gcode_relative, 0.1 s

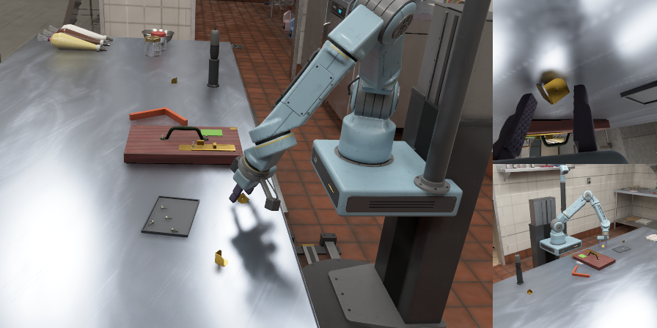R 450 263 18, 31 -32 -89, 72 69 0, 44. Base. Camera 575 1277 586, -13 -89 -43, -99 11 7

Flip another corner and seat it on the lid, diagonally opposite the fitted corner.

G91 G1 X0.0 Y0.0 Z3.0
